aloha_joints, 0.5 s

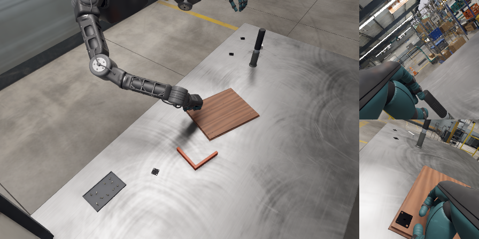R joints 49 32 -50 61 90 -70 -52, 602 -197 38, -19 9 -98, 41 91 1, 7, tips 17 31 107, 18 63 108, 6 43 74, -10 41 66. L joints 9 39 13 130 41 -76 7, 529 351 311, 42 0 -91, -89 17 -42, 15, tips 15 -32 124, 21 -62 126, 4 -62 125, -12 -63 122. Torso joints 330. Base. Camera 1057 -923 962, -38 52 -76, 81 59 0
[0.161, 0.680, 0.234, 2.266, 0.709, -1.323, 0.116, 0.16, 0.015, -0.032, 0.124, 0.021, -0.062, 0.126, 0.004, -0.062, 0.125, -0.012, -0.063, 0.122, 0.854, 0.561, -0.869, 1.066, 1.573, -1.219, -0.905, 0.07, 0.017, 0.031, 0.107, 0.018, 0.063, 0.108, 0.006, 0.043, 0.074, -0.010, 0.041, 0.066, 0.330, 0.000, 0.000, 0.000]

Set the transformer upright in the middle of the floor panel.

[0.160, 0.680, 0.235, 2.266, 0.709, -1.324, 0.115, 0.16, 0.015, -0.032, 0.124, 0.021, -0.062, 0.126, 0.004, -0.063, 0.125, -0.012, -0.063, 0.122, 0.895, 0.626, -0.838, 1.206, 1.576, -1.297, -0.786, 0.07, 0.018, 0.031, 0.107, 0.018, 0.063, 0.108, 0.007, 0.043, 0.074, -0.010, 0.040, 0.065, 0.330, 0.000, 0.000, 0.000]
